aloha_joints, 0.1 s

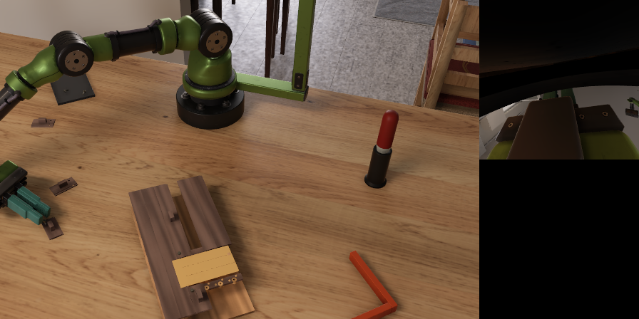R joints 44 78 3 45 6 129 1, 464 -195 32, 16 92 -35, -98 18 0, 12. Camera 1050 395 856, -70 -21 -68, -29 96 1
[0.766, 1.359, 0.051, 0.793, 0.099, 2.246, 0.015, 0.13]

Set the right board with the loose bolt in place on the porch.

[0.770, 1.325, 0.057, 0.812, 0.085, 2.240, -0.013, 0.30]
